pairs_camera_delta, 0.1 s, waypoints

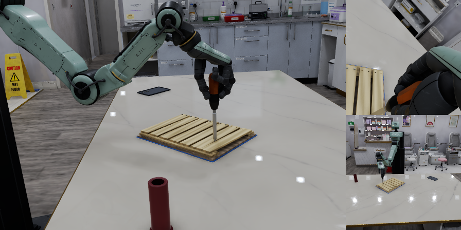R 123 -66 1031, 8 96 28, 96 -15 25, 19, tips 19 36 148, 30 73 149, 8 76 150, -14 52 67. Base. Camera 445, -5 -95 -32

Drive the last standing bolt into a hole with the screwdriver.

position x=+0 y=+0 z=-2 rotation rx=+0.0 ry=-0.1 rz=+0.1 grip=-16 thumb thumb_x=+5 thumb_y=+39 thumb_z=-16 index index_x=-3 index_y=-21 index_z=-8 middle middle_x=-1 middle_y=-19 middle_z=-9 | base forward=+0 left=+0 turn_left=+0.0
